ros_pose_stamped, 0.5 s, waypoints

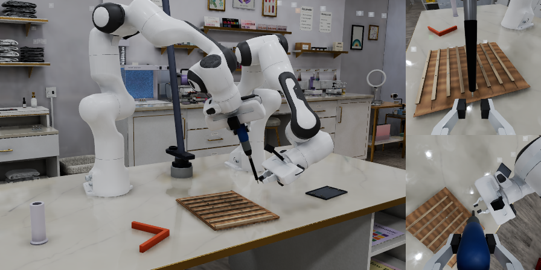R 470 -40 281, -12 55 -82, 74 60 29, 34. L 498 48 99, -30 -83 -46, -94 34 0, 20. Camera 1574 -923 509, -82 54 -17, 55 84 1
right_pose: {position: {x: 0.4697, y: -0.0400, z: 0.2811}, orientation: {x: -0.377, y: -0.877, z: -0.240, w: 0.174}}
right_gripper: {position: 0.0342}
left_pose: {position: {x: 0.4980, y: 0.0479, z: 0.0988}, orientation: {x: 0.490, y: -0.701, z: 0.299, w: 0.424}}
left_gripper: {position: 0.0204}

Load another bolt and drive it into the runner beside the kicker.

right_pose: {position: {x: 0.5170, y: -0.1298, z: 0.2620}, orientation: {x: -0.407, y: -0.893, z: -0.098, w: 0.164}}
right_gripper: {position: 0.0004}
left_pose: {position: {x: 0.5053, y: 0.1478, z: 0.1358}, orientation: {x: 0.492, y: -0.821, z: 0.180, w: 0.228}}
left_gripper: {position: 0.0164}
